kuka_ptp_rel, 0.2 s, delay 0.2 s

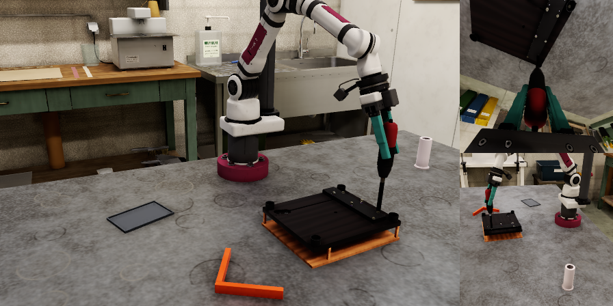R joints -14 27 89 -7 49 -26, 497 137 219, 34 15 -93, -40 92 0, 34. Camera 1182 -538 537, -87 36 -34, 38 92 0

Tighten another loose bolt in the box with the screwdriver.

PTP_REL {A1 -0.35, A2 -2.34, A3 1.55, A4 -0.51, A5 0.89, A6 0.30}
GRIP(0.0)
